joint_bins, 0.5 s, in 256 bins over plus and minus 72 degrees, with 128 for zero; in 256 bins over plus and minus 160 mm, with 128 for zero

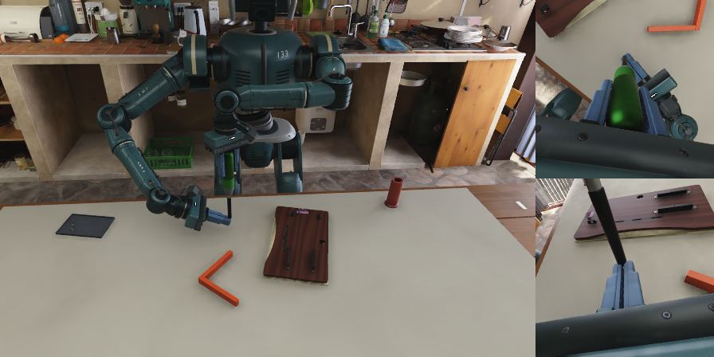R joints 49 54 -86 86 -30 46 -109, 420 -133 825, 1 91 -40, 100 -1 0, 2. L joints 92 -7 -88 75 -89 92 116, 420 -122 1008, 0 0 -100, 56 -83 0, 32. Torso joints 418. Base. Camera 1277 -111 1543, -83 10 -55, 10 99 2

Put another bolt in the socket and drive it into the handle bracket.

128 128 128 128 128 128 128 0 128 127 128 127 128 128 165 0 128 128 128 128
